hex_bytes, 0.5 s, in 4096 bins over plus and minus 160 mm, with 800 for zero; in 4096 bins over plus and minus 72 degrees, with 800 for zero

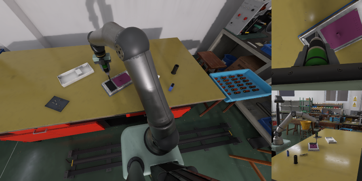R -227 487 521, 1 100 -1, 98 -1 19, 37. Base. Camera 643, 0 83 55, 100 0 0

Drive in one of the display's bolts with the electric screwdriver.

7FF80782A800800800C0F800800800
